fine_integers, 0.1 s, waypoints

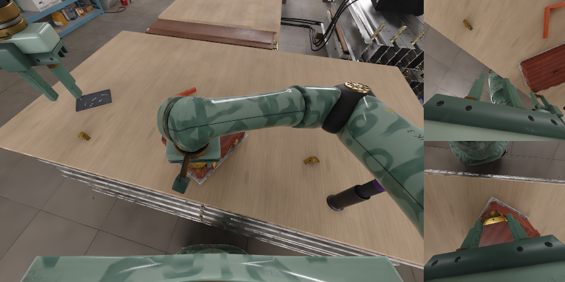R 367 40 124, 14 1 -99, -4 100 0, 53. L 451 319 291, 0 0 -100, 17 -98 0, 39. Base. Head 0 56. Camera 168 0 527, 56 0 -83, 0 -100 0
36727,3996,12388,-606,29975,85,5263,45144,31937,29143,31257,2753,-65,3883,0,0,0,8,9780

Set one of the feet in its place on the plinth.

37056,3917,10958,-616,29942,-4,2974,45165,31836,29124,31142,2675,28,3883,16,43,-4,111,9694
